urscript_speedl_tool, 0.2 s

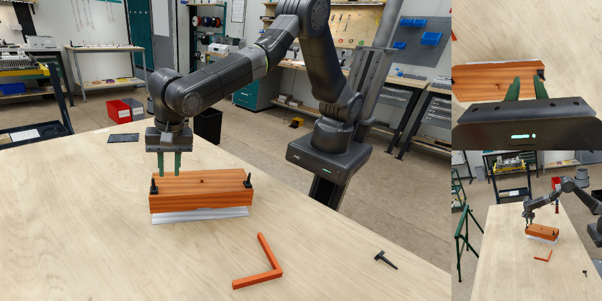R -129 350 513, -6 100 4, -97 -5 -23, 28. Base. Camera 552, 3 48 88, 100 -7 0

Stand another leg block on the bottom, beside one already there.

speedl(in_tool([0.091, -0.197, -0.046, -0.16, -0.26, -0.20]), a=5)
rq_move(190)
set_base([0.000, 0.000, 0.00])
